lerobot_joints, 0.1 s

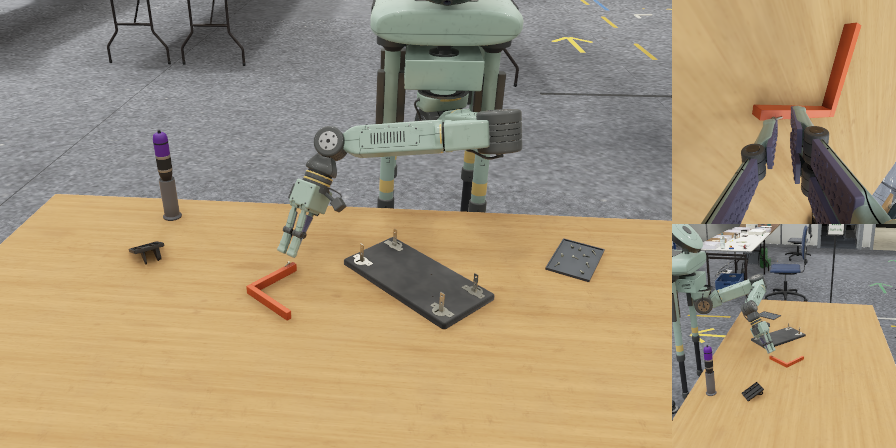R joints -23 108 89 118 -73 -67 15, 686 -336 58, 49 -32 -81, 73 -36 58, 12. Torso joints 521. Base. Camera 1841 -113 788, -86 -9 -50, -10 99 -1
{"j1.pos": -23.3, "j2.pos": 108.1, "j3.pos": 88.8, "j4.pos": 117.7, "j5.pos": -73.0, "j6.pos": -67.0, "j7.pos": 14.8, "grip.pos": 10, "t1.pos": 521.4, "forward.pos": 0.0, "left.pos": 0.0, "turn_left.pos": 0.0}

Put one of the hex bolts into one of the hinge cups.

{"j1.pos": -25.3, "j2.pos": 107.3, "j3.pos": 89.6, "j4.pos": 122.8, "j5.pos": -63.6, "j6.pos": -65.6, "j7.pos": 24.0, "grip.pos": 10, "t1.pos": 521.5, "forward.pos": 0.1, "left.pos": -0.1, "turn_left.pos": 0.0}
